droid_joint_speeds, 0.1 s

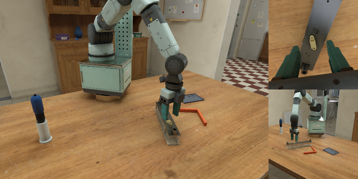R joints -45 54 17 97 -25 33 31, 279 398 91, 0 0 -100, -72 70 0, 53. Camera 911 387 472, -89 -21 -40, -24 97 2

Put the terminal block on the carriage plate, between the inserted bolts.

[-0.01, 0.02, -0.01, -0.01, -0.01, -0.02, 0.00, 0.79]
